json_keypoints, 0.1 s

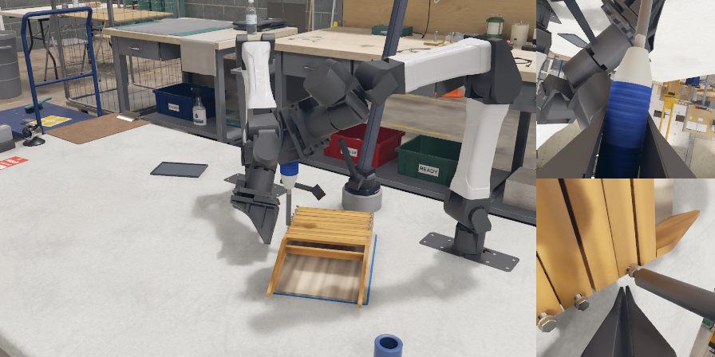R 345 -22 45, 61 21 -77, 66 40 63, 3. L 323 16 229, 3 -89 -45, 100 5 -3, 37. Camera 1151 657 618, -71 -59 -38, -64 77 -2
{"right": {"points": [271.8, -47.2, 137.0, 337.4, -26.5, 38.0, 352.2, -17.4, 52.3]}, "left": {"points": [318.8, 122.4, 283.3, 351.1, 17.0, 228.1, 294.0, 14.2, 229.7]}}

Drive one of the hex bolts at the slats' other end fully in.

{"right": {"points": [271.6, -47.2, 136.9, 337.1, -26.5, 37.9, 351.9, -17.4, 52.1]}, "left": {"points": [320.8, 121.2, 279.8, 347.5, 15.8, 223.9, 300.5, 13.5, 225.7]}}
